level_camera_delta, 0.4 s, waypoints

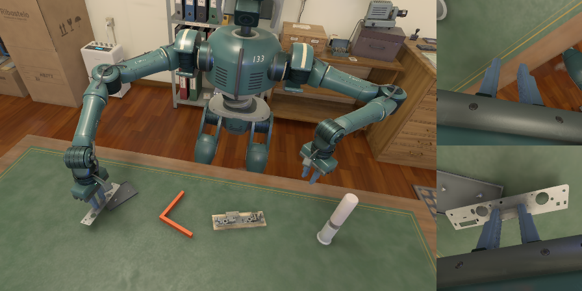R -361 742 501, 0 100 0, -29 0 -96, 25. L 356 664 575, 0 100 1, -50 0 86, 25. Base. Camera 796, 4 68 73, 100 -6 0

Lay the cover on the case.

R500500500500500500475 L500500500 B501539500
